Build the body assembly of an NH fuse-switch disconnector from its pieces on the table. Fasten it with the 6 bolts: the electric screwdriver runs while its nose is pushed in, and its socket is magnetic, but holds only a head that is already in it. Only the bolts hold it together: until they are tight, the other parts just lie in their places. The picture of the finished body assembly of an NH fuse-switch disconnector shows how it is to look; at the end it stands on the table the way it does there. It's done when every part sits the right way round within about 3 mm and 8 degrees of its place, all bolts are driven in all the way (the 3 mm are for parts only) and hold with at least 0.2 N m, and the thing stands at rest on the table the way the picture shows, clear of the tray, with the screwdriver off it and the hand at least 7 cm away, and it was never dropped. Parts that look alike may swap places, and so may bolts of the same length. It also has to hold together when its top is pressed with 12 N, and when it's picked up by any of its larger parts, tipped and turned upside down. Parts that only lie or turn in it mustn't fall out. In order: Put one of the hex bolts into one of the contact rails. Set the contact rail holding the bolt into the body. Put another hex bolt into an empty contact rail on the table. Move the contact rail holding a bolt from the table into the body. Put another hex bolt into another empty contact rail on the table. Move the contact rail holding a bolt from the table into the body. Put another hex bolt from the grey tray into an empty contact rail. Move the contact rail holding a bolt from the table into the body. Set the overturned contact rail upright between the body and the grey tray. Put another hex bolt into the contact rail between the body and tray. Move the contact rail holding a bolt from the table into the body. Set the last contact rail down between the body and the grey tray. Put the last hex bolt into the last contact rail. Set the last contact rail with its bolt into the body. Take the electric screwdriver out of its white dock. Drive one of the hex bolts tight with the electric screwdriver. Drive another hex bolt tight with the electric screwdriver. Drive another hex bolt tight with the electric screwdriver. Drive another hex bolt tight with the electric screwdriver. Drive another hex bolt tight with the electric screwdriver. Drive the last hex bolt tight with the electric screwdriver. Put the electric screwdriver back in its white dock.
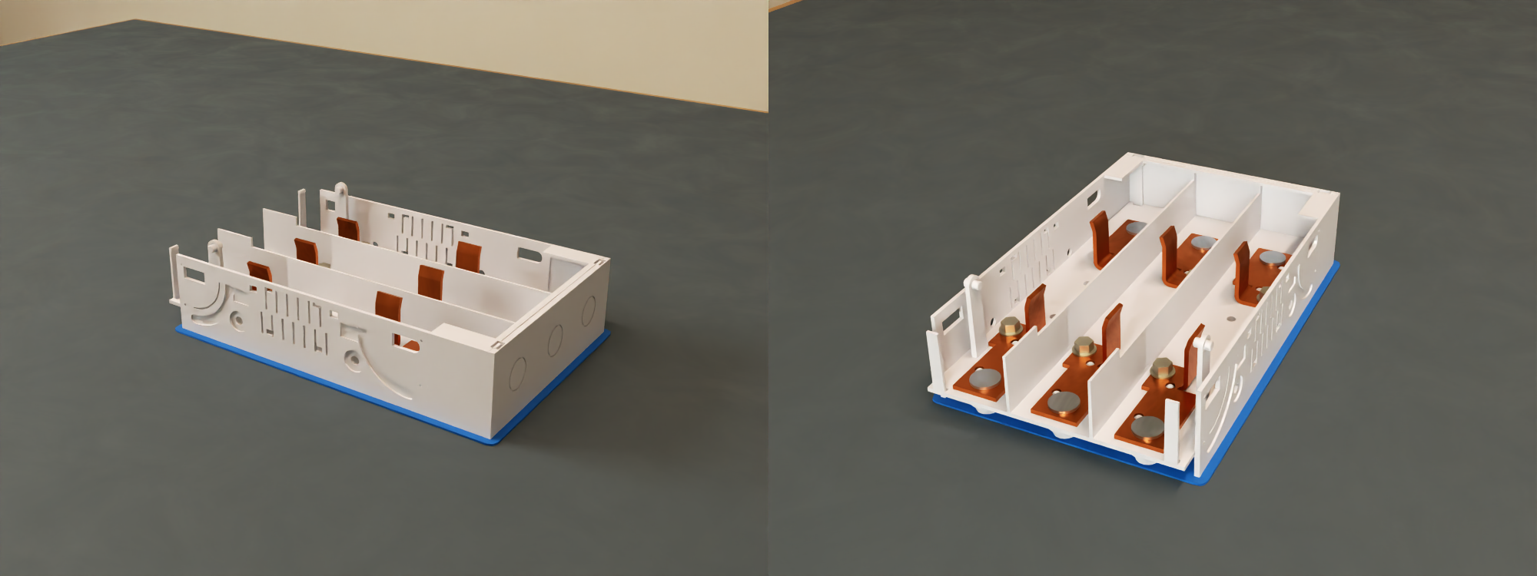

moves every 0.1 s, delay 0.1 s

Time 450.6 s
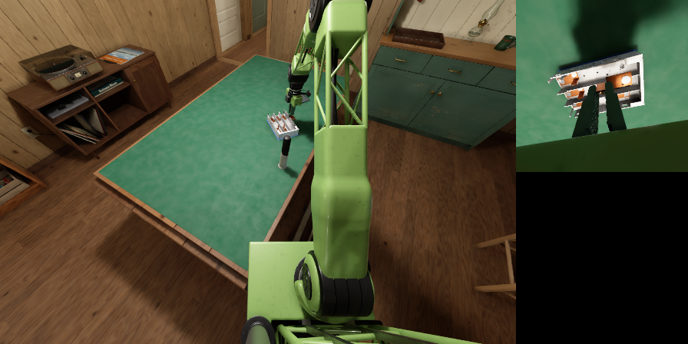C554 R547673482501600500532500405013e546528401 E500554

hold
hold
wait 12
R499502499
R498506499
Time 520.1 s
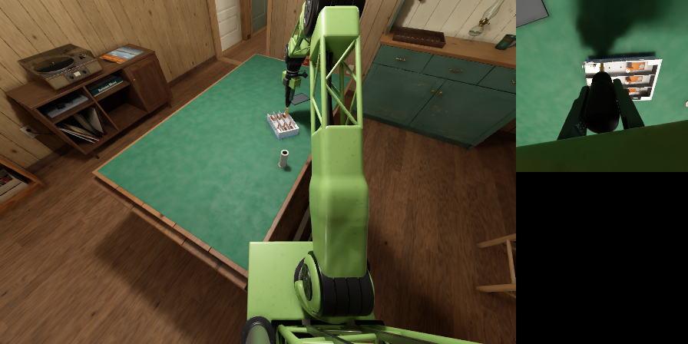C554 R544657499501600500551499414037e544531404 E500554

R500500500
R501495500
R500491500
R500487500
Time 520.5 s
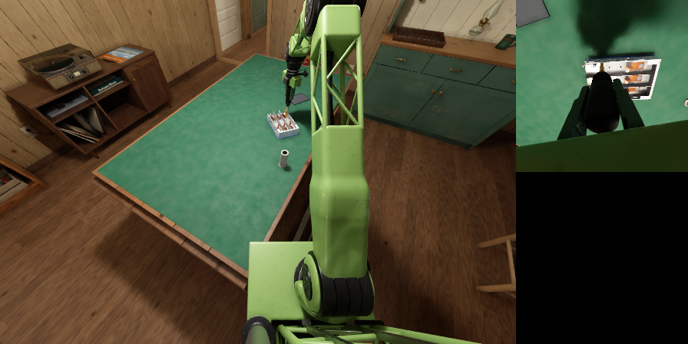C554 R544656499501600499551499414037e544530403 E500554

R499480498
R499480497
R498486498
R494490498
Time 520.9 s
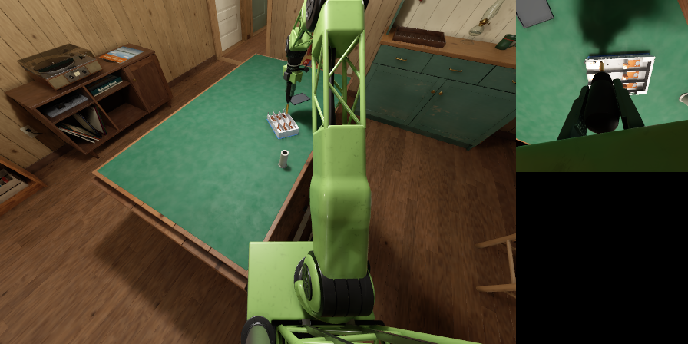C554 R544648498501600500551499414037e544526400 E500554

R487492496
R482495494
R481499494
R484504495
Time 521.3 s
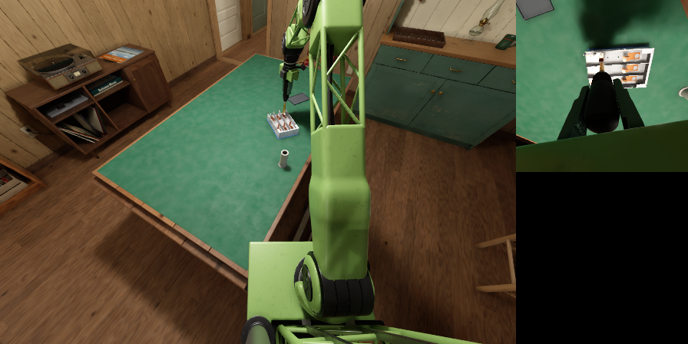C554 R537647496501600500551499414037e540524398 E500554

R491507497
R496508499
R498510500
R499508500
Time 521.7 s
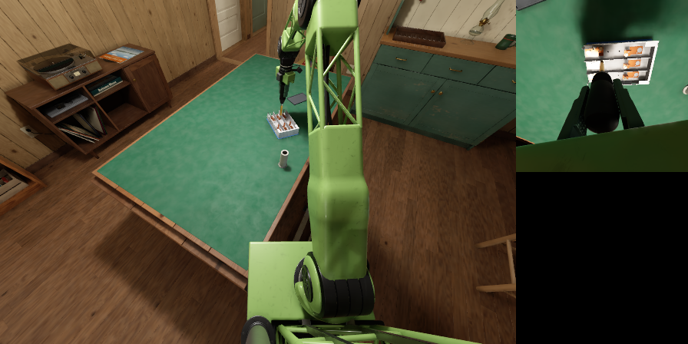C554 R534651495501600500551499414037e538526399 E500554

R500504500
hold
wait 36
R501501500
R502506501
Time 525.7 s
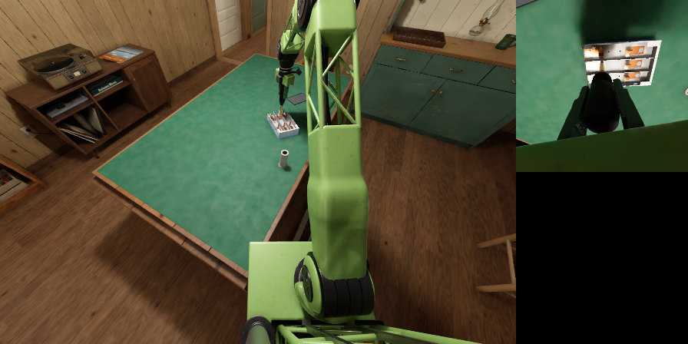C554 R534652495501600500551499414037e538526400 E500554

R502509501
R501507501
R500506500
hold
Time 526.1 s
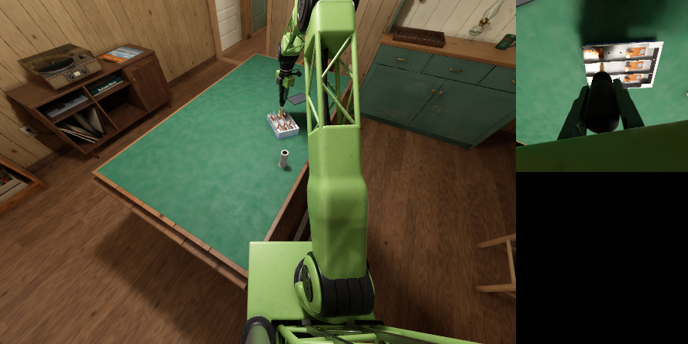C554 R535655496501600500551499414037e538528401 E500554

R500505500
R500506500
hold
R500504500
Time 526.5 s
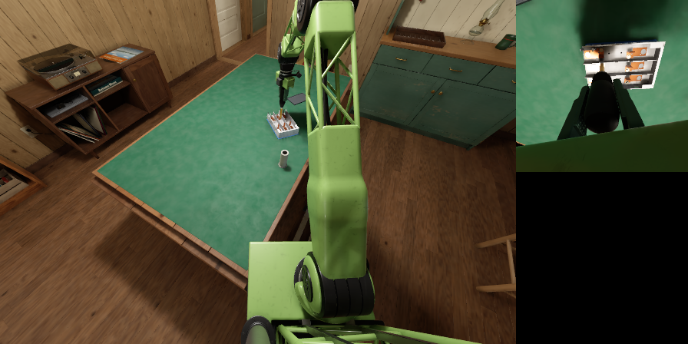C554 R534656496501600500551499414037e538528401 E500554

R500506500
hold
R500505500
R500506500
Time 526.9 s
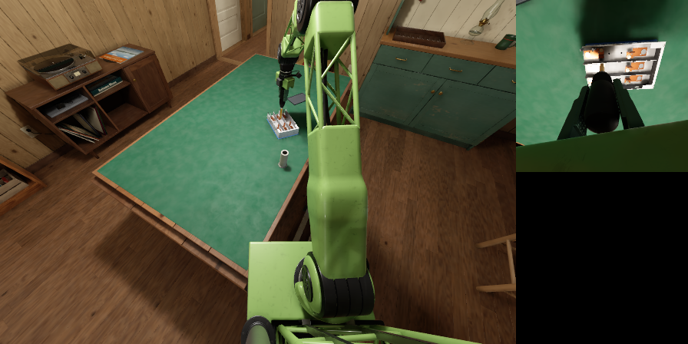C554 R534656496501600500551499414037e538528401 E500554

R500507500
hold
hold
R500507500
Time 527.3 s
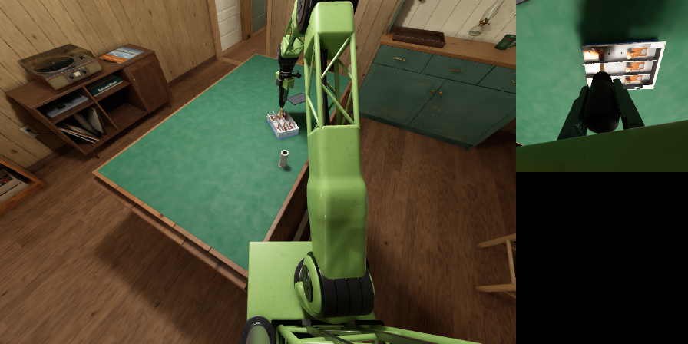C554 R534657496501600500551499414037e538529402 E500554

hold
R500507500
hold
hold
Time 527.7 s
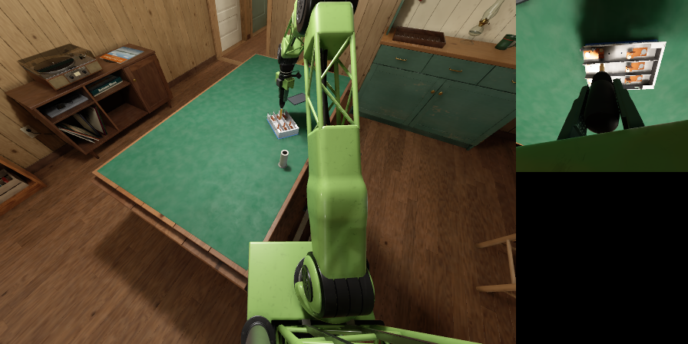C554 R534657496501600500551499414037e538529402 E500554

R500507500
R500507500
R500507500
R500507500
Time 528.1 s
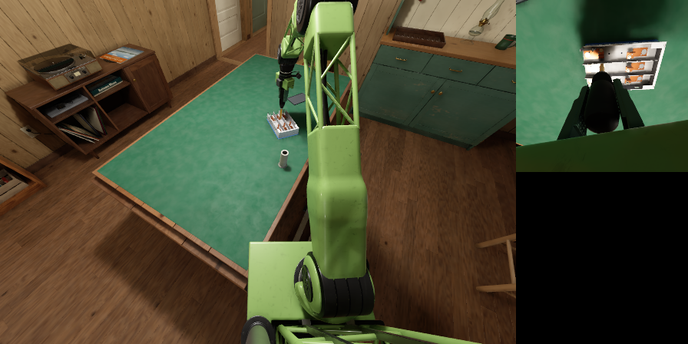C554 R534657496501600500551499414037e538529402 E500554

R500507500
R500507500
R500507500
R500508500
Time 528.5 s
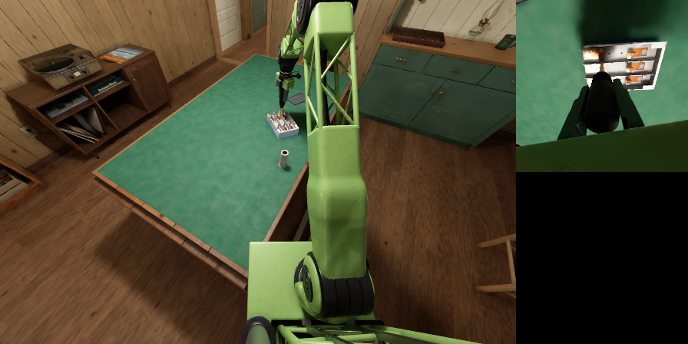C554 R534657496501600500551499414037e538529402 E500554

hold
hold
hold
hold
